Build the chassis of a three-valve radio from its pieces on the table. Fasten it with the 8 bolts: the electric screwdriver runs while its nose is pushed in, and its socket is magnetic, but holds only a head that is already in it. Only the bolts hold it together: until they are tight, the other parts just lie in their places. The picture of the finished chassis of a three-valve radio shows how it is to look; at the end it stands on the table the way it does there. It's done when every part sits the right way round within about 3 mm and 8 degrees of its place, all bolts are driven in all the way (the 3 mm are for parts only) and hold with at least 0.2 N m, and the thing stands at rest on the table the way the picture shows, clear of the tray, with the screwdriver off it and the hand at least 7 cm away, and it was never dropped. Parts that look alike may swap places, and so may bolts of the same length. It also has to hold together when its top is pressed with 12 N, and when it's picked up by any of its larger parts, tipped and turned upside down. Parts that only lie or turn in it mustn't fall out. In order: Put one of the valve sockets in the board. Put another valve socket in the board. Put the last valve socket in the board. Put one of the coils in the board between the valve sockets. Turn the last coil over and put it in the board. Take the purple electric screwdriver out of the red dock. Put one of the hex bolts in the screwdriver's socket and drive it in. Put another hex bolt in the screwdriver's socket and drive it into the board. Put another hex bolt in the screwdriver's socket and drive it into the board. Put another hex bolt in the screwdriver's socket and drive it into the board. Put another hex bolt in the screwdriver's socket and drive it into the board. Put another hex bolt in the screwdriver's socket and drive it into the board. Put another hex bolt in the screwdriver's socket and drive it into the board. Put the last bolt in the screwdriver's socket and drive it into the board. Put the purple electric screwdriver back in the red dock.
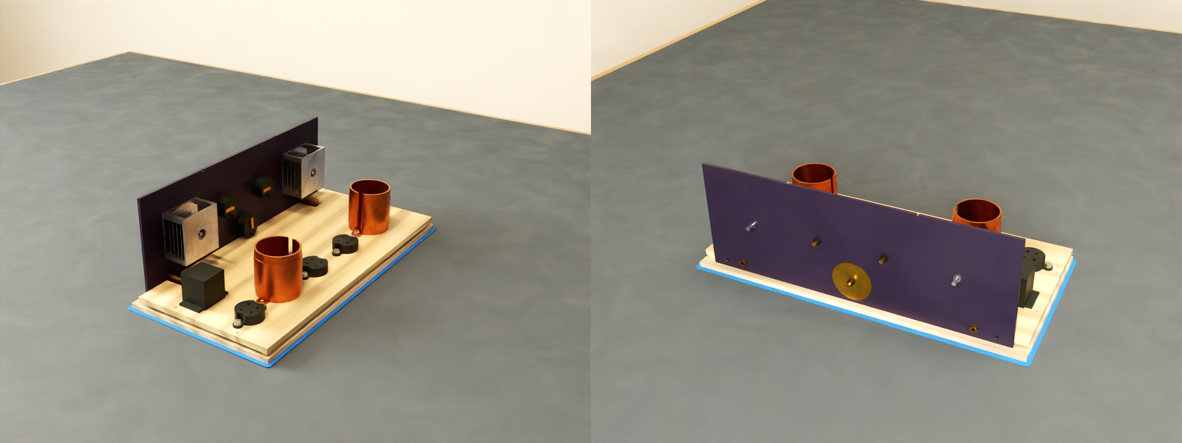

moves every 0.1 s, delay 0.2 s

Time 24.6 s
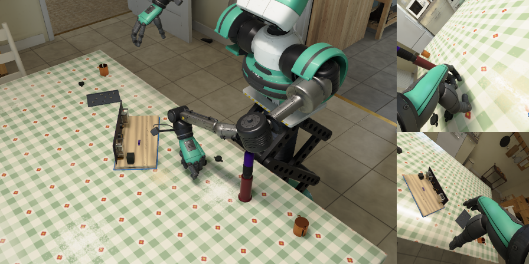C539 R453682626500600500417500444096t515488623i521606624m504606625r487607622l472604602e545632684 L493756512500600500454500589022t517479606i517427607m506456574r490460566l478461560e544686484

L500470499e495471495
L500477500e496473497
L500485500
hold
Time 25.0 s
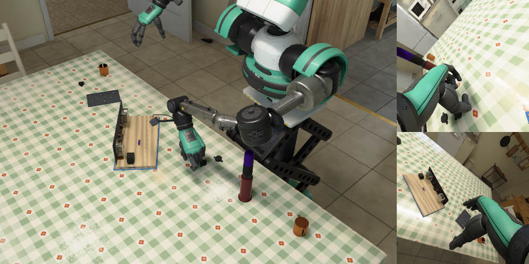C539 R453682626500600500417500444096t515488623i521606624m504606625r487607622l472604602e545633684 L493744512500600500454500589022t517479606i517427607m506456574r490460566l478461560e543675482

hold
hold
hold
B500498500
B500493500
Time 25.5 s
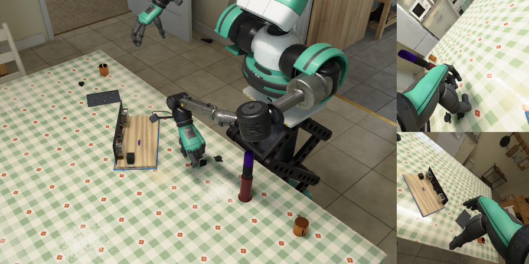C539 R453682626500600500417500444096t515488623i521606624m504606625r487607622l472604602e545632684 L493743512500600500454500589022t517479606i517427607m506456574r490460566l478461560e543674482

B500486500
B500477500
B500469500
B500462500
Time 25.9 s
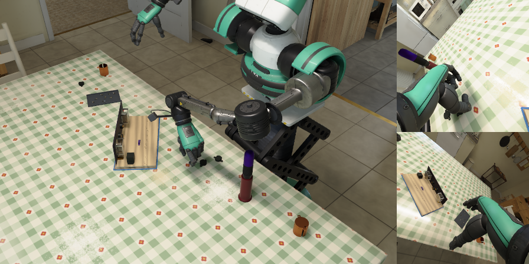C539 R449681631499600500417500444096t515488623i521606624m504606625r487607622l472604602e542632688 L490743517500600500454500589022t517479606i517427607m506456574r490460566l478461560e539674487

B500456500
B500451501
B500447501
B501445500
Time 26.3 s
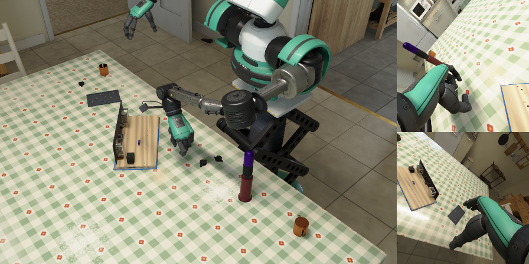C539 R440681645500600500417500444096t515488623i521606624m504606625r487607622l472604602e532632703 L480743531500600500454500589022t517479606i517427607m506456574r490460566l478461560e530674502

B501444500
B500444500
B500445500
B500449500
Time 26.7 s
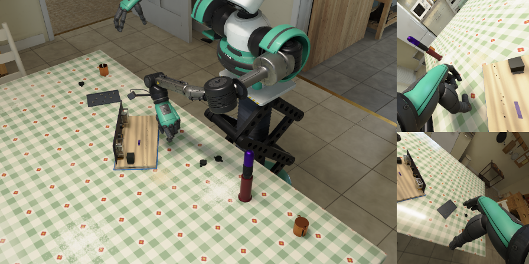C539 R427682664500600500417500444096t515488623i521606624m504606625r487607622l472604602e518632722 L467743550501600500454501589022t517479606i517427607m506456574r490460566l478461560e516674521

B500454501
B500459501
B500465500
B500473500
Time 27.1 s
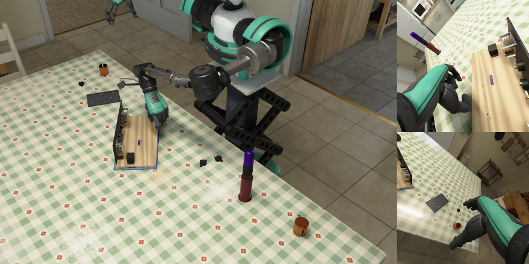C539 R414682682500600500417500444096t515488623i521606624m504606625r487607622l472604602e507632738 L455743568501600500453501588022t517479606i517427607m506456574r490460566l478461560e506674537

B500481500
B500490500
hold
hold
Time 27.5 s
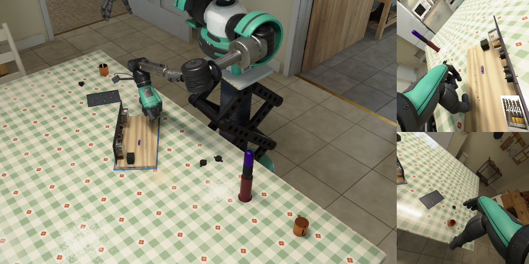C539 R410682688500600500417500444096t515488623i521606624m504606625r487607622l472604602e502633746 L451743574501600499453501589022t517479606i517427607m506456574r490460566l478461560e501674544

hold
hold
hold
hold
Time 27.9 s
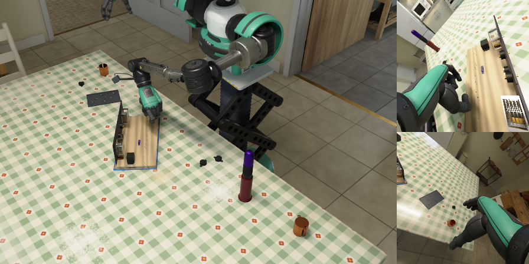C539 R411681687500600500417500444096t515488623i521606624m504606625r487607622l472604602e502632746 L452743574500600500453500588022t517479606i517427607m506456574r490460566l478461560e501674544

hold
hold
hold
hold
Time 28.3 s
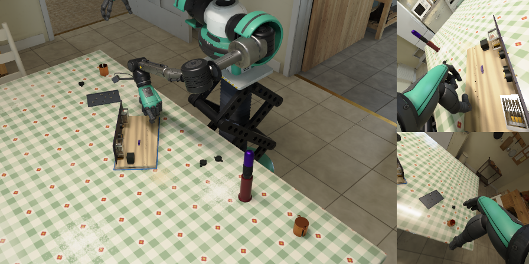C539 R411682688500600500417500444096t515488623i521606624m504606625r487607622l472604602e502632746 L451743574500600500453500589022t517479606i517427607m506456574r490460566l478461560e501674544

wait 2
L503496498500505500500e502491496
L506493495500511500500
L511495490500520500500
L516501486500527500500
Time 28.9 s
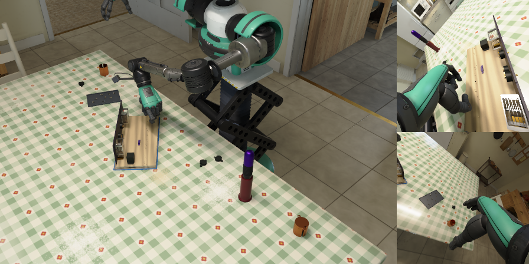C539 R411682688500600500417500444096t515488623i521606624m504606625r487607622l472604602e502632746 L452742573500600500458501591022t517479606i517427607m506456574r490460566l478461560e502671542

L518504484500532500500e524484473
L519505484500533500500
L519505484500533500500
L519505485500533500500e534485475
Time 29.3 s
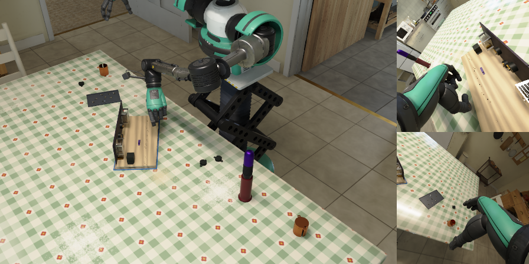C539 R411682688500600500417500444096t515488623i521606624m504606625r487607622l472604602e502633746 L459743567500600499497501600022t517479606i517427607m506456574r490460566l478461560e511666532

L519505484500533500500
L519505484500533500500
L519505484500533500500
L519504485500534500500e557500479
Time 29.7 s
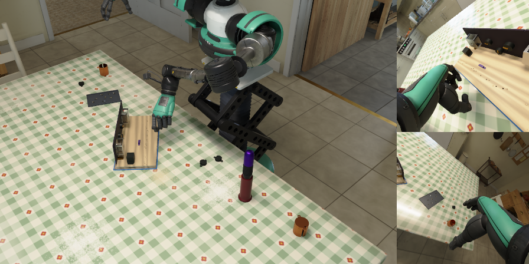C539 R411682688500600500417500444096t515488623i521606624m504606625r487607622l472604602e502632746 L468745560500600499549500587022t517479606i517427607m506456574r490460566l478461560e528660522

L519504485501534500500e568512481
Re500501500 L519505485501533500500e575520487
L518505483500533500500e575520496
L518504482500533501500e569512504
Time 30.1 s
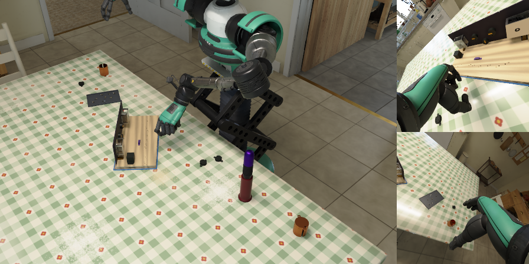C539 R411682688500600500417500444096t515488623i521606624m504606625r487607622l472604602e502633745 L475748554501600500584499554022t517479606i517427607m506456574r490460566l478461560e554664515

L520506482500533500500e560508508
L519506483500533500500
L517505484501531500500e537503510
L515504484501529500500
